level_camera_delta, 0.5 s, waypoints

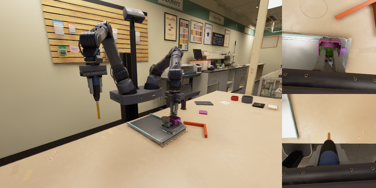R -220 121 593, -1 100 1, -73 0 -68, 32. L 190 294 721, 0 100 1, 63 1 -78, 17. Base. Camera 1163, -1 24 97, 100 4 0

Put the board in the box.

R500499500499499500490 L501508500500502500483 B500500500
